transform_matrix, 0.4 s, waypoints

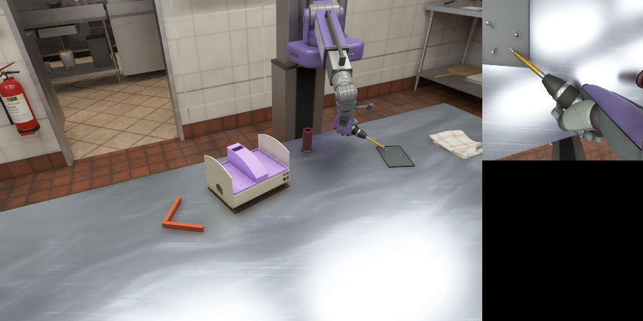R 503 -112 46, -50 72 -48, 20 -44 -87, 0, tips 36 65 102, 19 32 77, 5 29 74, -8 26 69, -21 28 64. Base. Camera 1528 -959 711, -80 26 -53, 35 93 -6
matrix: 0.845 0.199 -0.497 0.503 0.530 -0.445 0.722 -0.112 -0.077 -0.873 -0.481 0.046; gripper: 0.000; thumb: 0.036 0.065 0.102; index: 0.019 0.032 0.077; middle: 0.005 0.029 0.074; ring: -0.008 0.026 0.069; little: -0.021 0.028 0.064
base: 0.000 0.000 0.000

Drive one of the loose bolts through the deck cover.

matrix: 0.845 0.201 -0.495 0.508 0.528 -0.451 0.719 -0.107 -0.079 -0.869 -0.488 0.039; thumb: 0.034 0.072 0.098; index: 0.019 0.030 0.052; middle: 0.006 0.030 0.072; ring: -0.008 0.029 0.054; little: -0.017 0.028 0.058
